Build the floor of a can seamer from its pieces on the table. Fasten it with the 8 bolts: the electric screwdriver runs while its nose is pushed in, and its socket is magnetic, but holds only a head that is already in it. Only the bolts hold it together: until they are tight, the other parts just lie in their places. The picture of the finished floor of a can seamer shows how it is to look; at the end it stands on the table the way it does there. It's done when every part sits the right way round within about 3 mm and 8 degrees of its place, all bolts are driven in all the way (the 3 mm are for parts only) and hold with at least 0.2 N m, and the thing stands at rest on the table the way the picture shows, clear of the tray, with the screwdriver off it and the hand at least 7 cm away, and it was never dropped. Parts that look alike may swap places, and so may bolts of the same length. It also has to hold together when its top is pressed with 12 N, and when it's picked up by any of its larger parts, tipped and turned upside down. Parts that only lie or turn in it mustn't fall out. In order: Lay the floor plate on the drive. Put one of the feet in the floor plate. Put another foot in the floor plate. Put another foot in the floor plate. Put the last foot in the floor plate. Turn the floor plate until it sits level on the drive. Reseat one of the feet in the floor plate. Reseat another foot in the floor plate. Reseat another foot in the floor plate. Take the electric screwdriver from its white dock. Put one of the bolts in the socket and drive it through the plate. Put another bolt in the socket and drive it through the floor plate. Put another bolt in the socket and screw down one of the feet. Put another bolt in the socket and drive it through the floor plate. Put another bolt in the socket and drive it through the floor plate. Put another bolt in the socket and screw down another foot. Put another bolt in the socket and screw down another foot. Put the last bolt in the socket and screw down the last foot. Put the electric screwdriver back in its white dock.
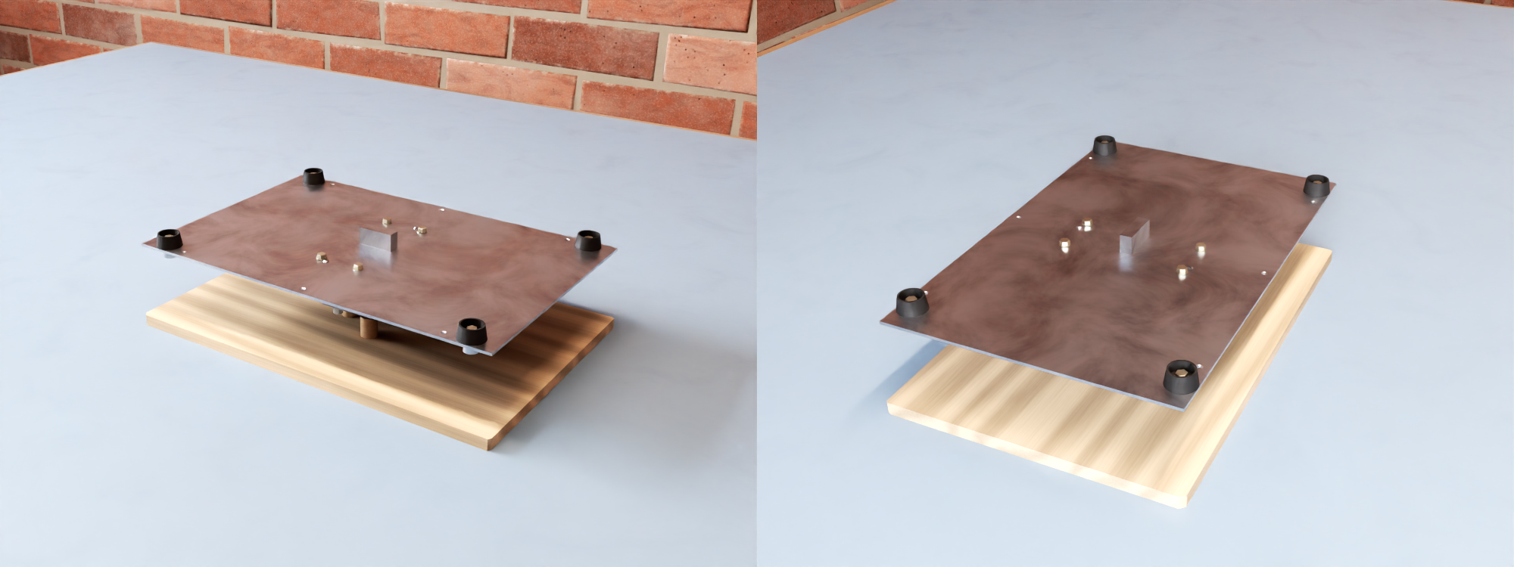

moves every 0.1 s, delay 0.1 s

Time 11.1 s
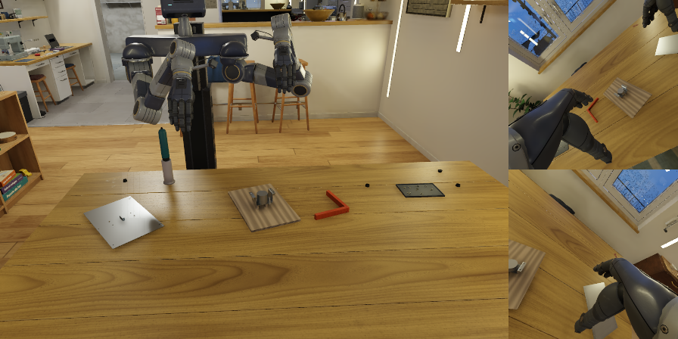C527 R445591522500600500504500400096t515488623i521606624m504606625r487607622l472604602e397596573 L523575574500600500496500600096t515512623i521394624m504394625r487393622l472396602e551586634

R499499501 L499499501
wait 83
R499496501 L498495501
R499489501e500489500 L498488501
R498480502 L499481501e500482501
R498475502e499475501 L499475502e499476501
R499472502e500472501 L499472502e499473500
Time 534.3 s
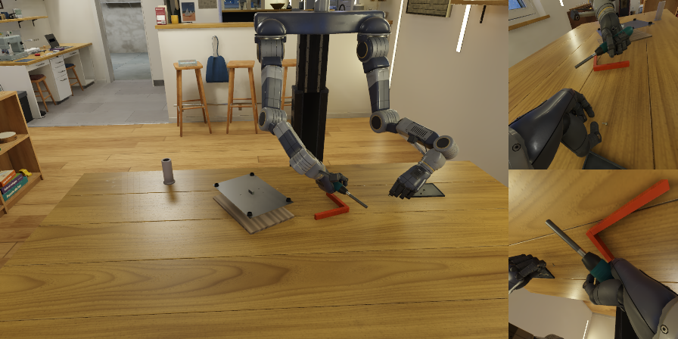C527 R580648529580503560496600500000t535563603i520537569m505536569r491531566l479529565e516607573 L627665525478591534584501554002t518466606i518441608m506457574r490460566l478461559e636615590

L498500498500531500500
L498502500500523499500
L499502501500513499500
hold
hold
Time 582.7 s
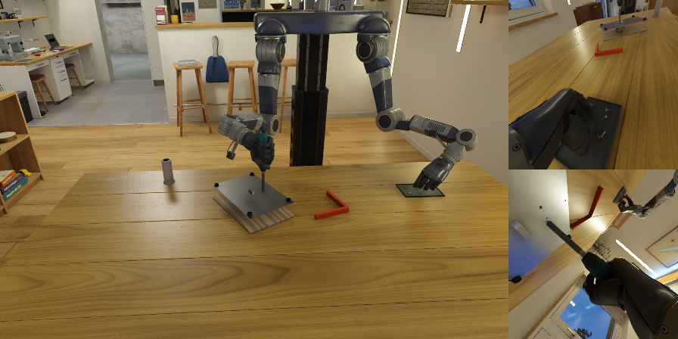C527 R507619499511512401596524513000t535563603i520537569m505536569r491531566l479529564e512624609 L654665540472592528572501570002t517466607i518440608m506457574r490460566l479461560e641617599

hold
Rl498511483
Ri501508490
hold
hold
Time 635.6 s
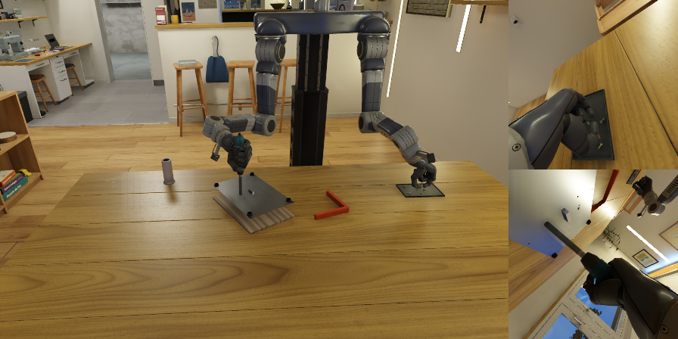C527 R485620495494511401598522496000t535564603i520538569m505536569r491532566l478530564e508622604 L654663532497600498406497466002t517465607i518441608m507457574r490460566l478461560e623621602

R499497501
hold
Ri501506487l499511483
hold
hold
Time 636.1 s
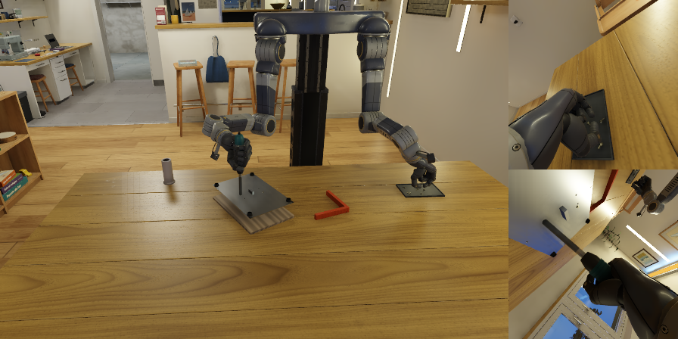C527 R485619495494511401598522497000t535564603i520537569m506536569r491532565l479530564e508622603 L654663532497600498406497466002t517465607i518441608m507457574r490460566l478461560e623621602

hold
hold
hold
Rm501506486r499510483
hold
Rm500506486
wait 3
Ri500506487r499510484
hold
Rm500506487l499511482
hold
hold
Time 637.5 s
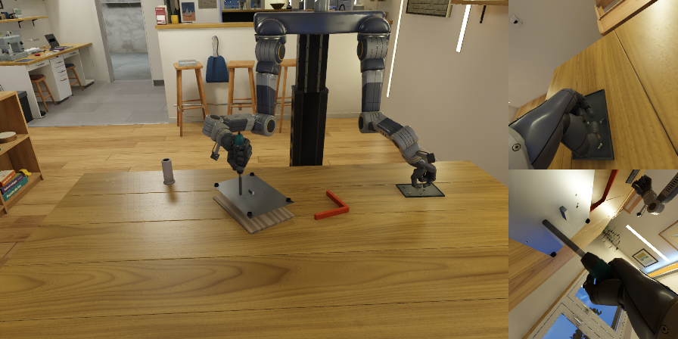C527 R485619495494511401598521496000t535564603i520537569m505536569r491532565l479529563e508622603 L654663532497600498406497466002t517465607i518441608m507457574r490460566l478461560e623621602

Rl499511483
hold
hold
hold
hold
Ri501507488
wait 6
Rl499512484
hold
hold
hold
hold
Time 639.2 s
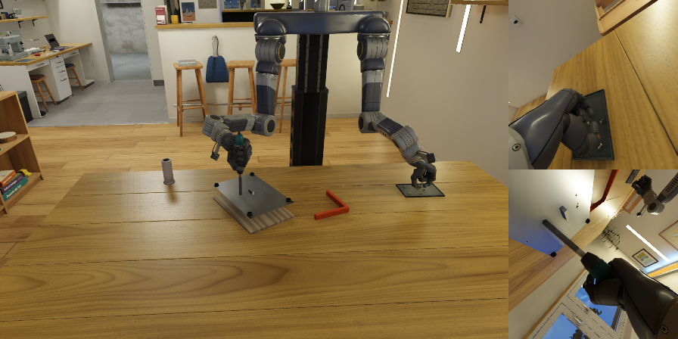C527 R485619495494511401598522496000t535564603i520537569m505536569r491532565l479529563e508622603 L654663532497600498406497466002t517465607i518441608m507457574r490460566l478461560e623621602

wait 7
Ri502507488
hold
hold
Ri501507488
hold
hold
hold
Rl498511484
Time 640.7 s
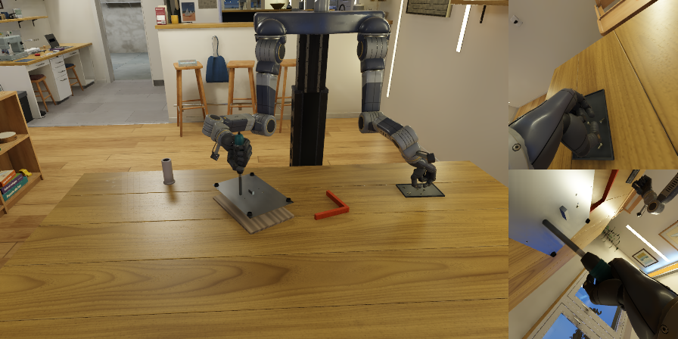C527 R485619495494511401598522496000t535563603i520537569m505536569r491532565l479529563e508622603 L654663532497600498406497466002t517465607i518441608m507457574r490460566l478461560e623621602

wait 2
Rm501507487
Rr499511485
Rl499512485
Rm500506487
hold
Ri500507489
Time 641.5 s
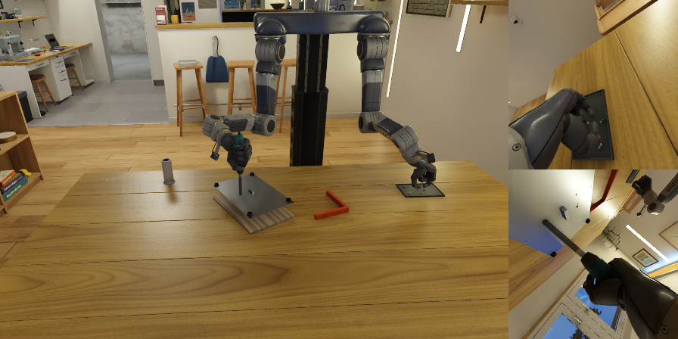C527 R485619495494511401598522496000t535563603i520537569m506536569r491532565l479530564e508622603 L654663532497600498406497466002t517465607i518441608m507457574r490460566l478461560e623621602

Rl499511484
hold
hold
hold
Ri501507488
Rr499510484
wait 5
Rl498511484
Rm500506486
hold
hold
hold
hold
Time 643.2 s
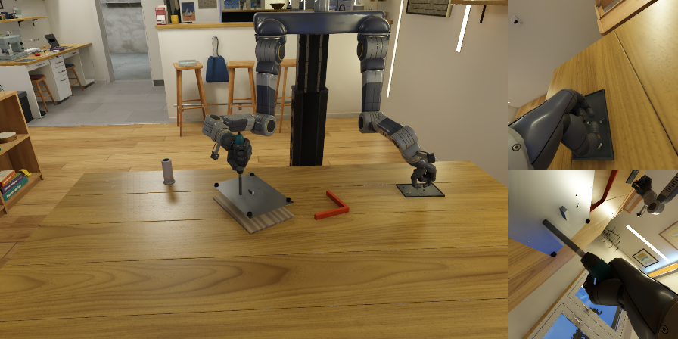C527 R485619495494511401598522496000t535564603i520537569m505536569r491532565l479530564e508622603 L654663532497600498406497466002t517465607i518441608m507457574r490460566l478461560e623621602

hold
Ri502506488
Rl499511483
hold
hold
hold
hold
Ri501507488
hold
hold
hold
hold
Rm500506487
Ri500506487
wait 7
Rl499511483
Ri501507488
hold
hold
hold
hold
hold
L501504500500499501500
L504513498501495501500
L505517498501493500500
R500500501 L502515499500496500500
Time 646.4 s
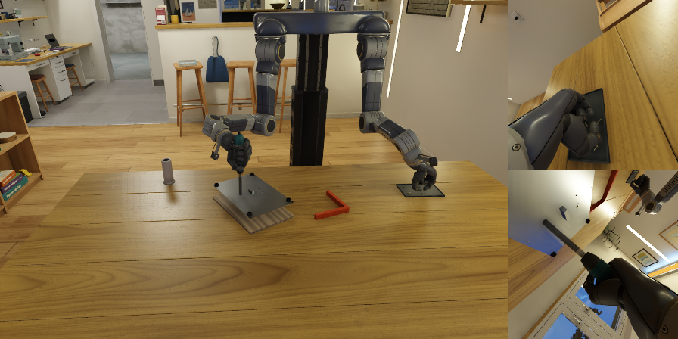C527 R485619495494511401598521496000t535564603i520537569m505536569r491532565l479530563e508622603 L655668531497600499408497460002t517465607i518441608m507457574r490460566l478461560e623620599

L500510500
L500504501
L500502501
hold
Rr499510483
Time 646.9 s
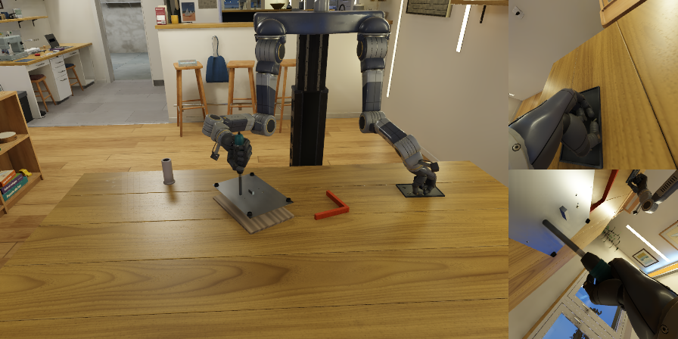C527 R485619495494511401598522496000t535564603i520537569m505536569r491532565l479530563e508622603 L655670531497600498409497459001t517465607i518441607m507457574r490460566l478461560e623620599

Lt500495500i500504501
Rl500511484
Rl499511484
Ri502506488 Li500504501
Rr499510484 Lt500497500i500504501
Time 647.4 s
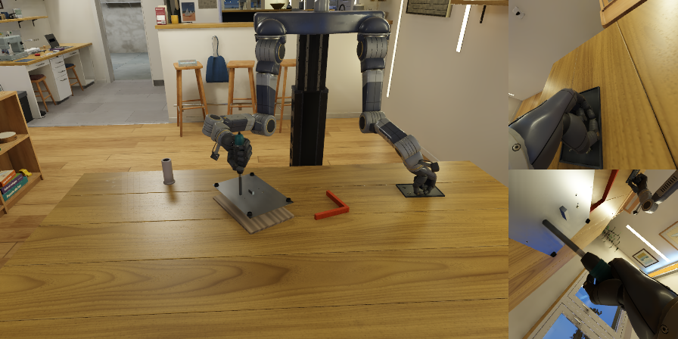C527 R485619495494511401598522496000t535564603i520537569m505536569r491532565l479530564e508622603 L655670531497600498409497459000t517461607i519446607m507457574r490460566l478461560e623620599

Lt500497500
Lt500500499i500500499
Lt501498497i501502497m500500498r500500498l501499498
Ri501507488 L499502501i501503497m500500497r500500497
Lt501497498i501503499m500500497l501500497
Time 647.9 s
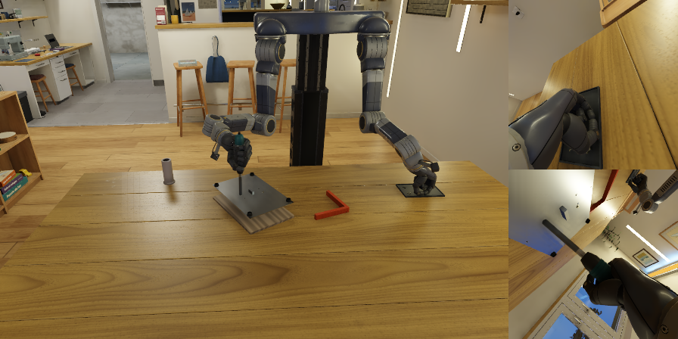C527 R485619495494511401598522496000t535563603i520537569m505536569r491532565l479530564e508622603 L655670531497600498409496459000t518460605i519447606m507457572r490460564l479460558e623620599

L499499501t500497499m500500497r500500497l500500498
L500497501m500500497r500500497l500500498
L500494501i500503499m500500497r500500497l500500498
L500491501m500500497r500500497l500499498
Ri500507488 L500492501m500500497l500499498
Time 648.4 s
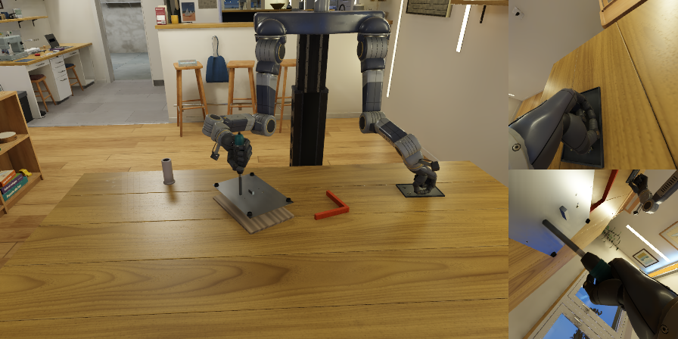C527 R485619495494511401598522496000t535564603i520537569m505536569r491532565l479530564e508622603 L655668531497600499409496460000t518460606i519447607m507457568r490460560l479460555e623620599

Rm500507488 Lm500500497r500499498l500499498
L500498501m500499498l500499498
Lr499499498
Lm500499499
Rm500506487 Lr499499499
hold
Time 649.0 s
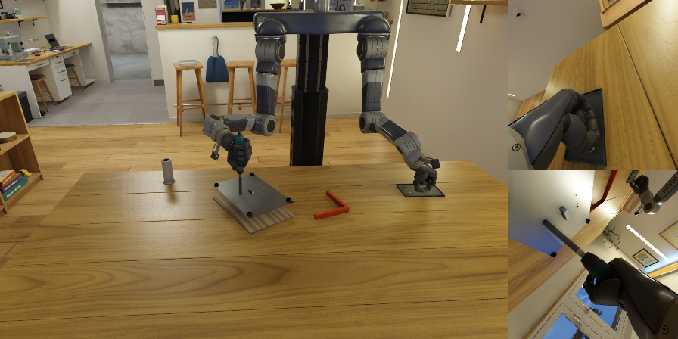C527 R485619495494511401598522496000t535564603i520537569m505536569r491532565l479530564e508622603 L655667531497600499409496460000t518460606i519447607m507455564r489458557l478459552e623620599

hold
Ri501507488
Lt500498499
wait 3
Rr500510484 Li500504498
hold
Rm501506486
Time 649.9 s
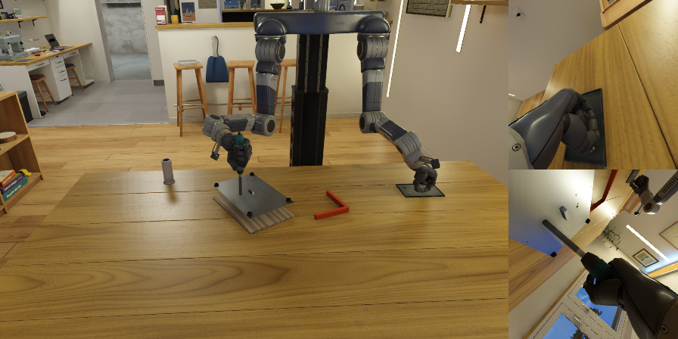C527 R485619495494511401598522496000t535564603i520537569m505536569r491532565l479530564e508622603 L655667531497600499409496460000t518460606i519447607m507455564r489458557l478459552e623620599

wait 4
Ri502506488m500506487
Li501503497
Rr499510484
hold
hold
